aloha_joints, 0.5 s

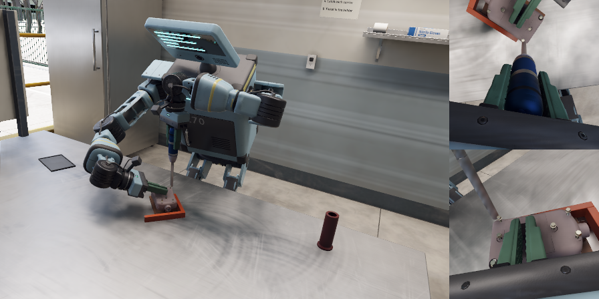R joints 92 14 -69 56 -52 89 -96, 498 11 52, -59 71 -37, 77 64 1, 7. L joints 129 16 -83 101 100 -97 -124, 446 15 210, -1 -1 -100, -50 -87 1, 33. Torso joints 352. Base. Camera 1410 498 603, -90 -28 -35, -33 94 10
[2.246, 0.286, -1.442, 1.770, 1.740, -1.701, -2.157, 0.30, 1.605, 0.245, -1.204, 0.981, -0.912, 1.559, -1.674, 0.06, 0.352, 0.000, 0.000, 0.000]

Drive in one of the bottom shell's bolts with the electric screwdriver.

[2.242, 0.285, -1.449, 1.776, 1.725, -1.696, -2.153, 0.00, 1.603, 0.246, -1.207, 0.983, -0.917, 1.554, -1.672, 0.00, 0.351, 0.000, 0.000, 0.000]
